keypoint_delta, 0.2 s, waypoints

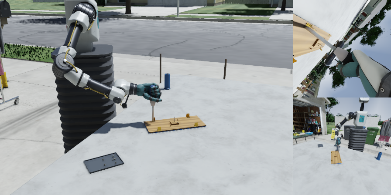R 69 529 1388, 76 10 -64, 64 10 77, 0, tips 35 63 103, 20 37 68, 5 35 69, -9 32 64, -22 31 60. Base. Camera 692, 0 35 94, 100 1 0

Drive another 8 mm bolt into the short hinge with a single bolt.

R499502501499499498499499498t499501499i500509488m500511492r499512490l502508487 B500500500
